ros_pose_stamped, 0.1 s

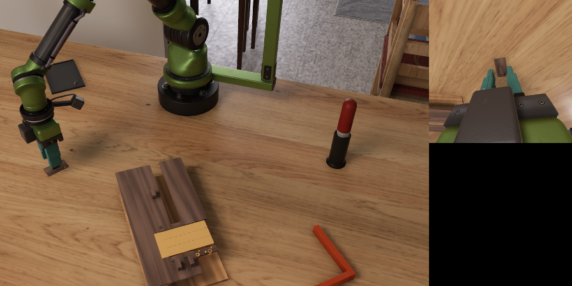R 365 -212 42, 0 0 -100, -55 -83 0, 28. Camera 1050 395 856, -70 -21 -68, -29 96 1
pose: {position: {x: 0.3653, y: -0.2121, z: 0.0416}, orientation: {x: 0.958, y: -0.288, z: 0.001, w: 0.002}}
gripper: {position: 0.0282}

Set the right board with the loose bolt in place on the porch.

pose: {position: {x: 0.3652, y: -0.2122, z: 0.0383}, orientation: {x: 0.957, y: -0.290, z: 0.001, w: 0.001}}
